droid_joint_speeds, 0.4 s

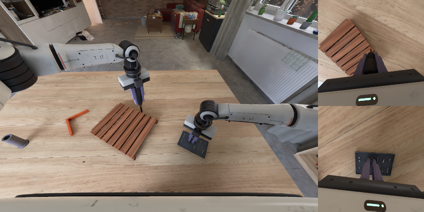R joints 73 45 -102 112 -110 73 105, 380 -180 15, -1 0 -100, -55 -84 0, 9. L joints 95 20 -104 73 -81 80 87, 545 108 153, 0 0 -100, 57 -82 0, 29. Torso joints 375. Base. Head 0 50. Camera 147 0 580, 64 0 -77, 0 -100 0

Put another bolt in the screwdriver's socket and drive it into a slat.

[0.00, 0.00, 0.00, 0.00, 0.00, 0.00, 0.00, 1.00, -0.01, 0.00, 0.00, 0.00, -0.01, -0.01, 0.00, 1.00, 0.000, 0.000, 0.000, 0.000, 0.00, 0.00]
